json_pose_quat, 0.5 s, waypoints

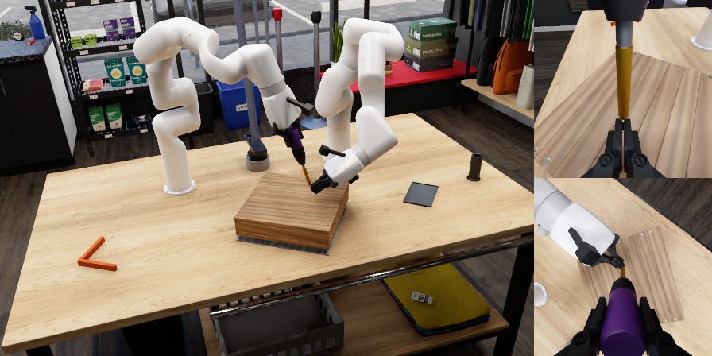R 478 10 338, 9 31 -95, 62 -76 -18, 36. L 487 87 155, -7 -84 -54, -100 9 0, 2. Camera 1753 -375 946, -85 20 -49, 26 96 -6
{"right": {"position": [0.478, 0.010, 0.338], "rotation": [0.132, -0.934, -0.319, -0.095], "gripper": 0.036}, "left": {"position": [0.487, 0.087, 0.155], "rotation": [0.354, 0.591, -0.647, 0.325], "gripper": 0.002}}

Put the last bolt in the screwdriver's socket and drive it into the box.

{"right": {"position": [0.478, 0.010, 0.340], "rotation": [0.132, -0.933, -0.319, -0.096], "gripper": 0.000}, "left": {"position": [0.486, 0.086, 0.159], "rotation": [0.355, 0.591, -0.647, 0.325], "gripper": 0.000}}
